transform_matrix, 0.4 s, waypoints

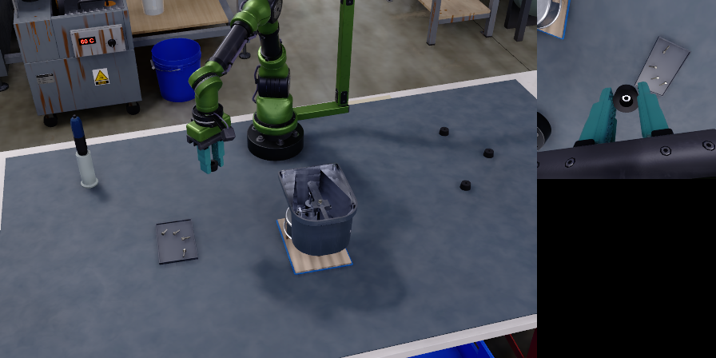R 354 -246 235, 0 0 -100, 50 -87 1, 28. Camera 1641 -423 1209, -76 19 -62, 25 97 -2
matrix: 0.865 0.501 0.004 0.354 0.501 -0.865 -0.004 -0.246 0.002 0.006 -1.000 0.235; gripper: 0.028

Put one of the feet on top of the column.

matrix: 0.866 0.499 0.004 0.375 0.499 -0.866 -0.001 -0.112 0.003 0.003 -1.000 0.248; gripper: 0.018
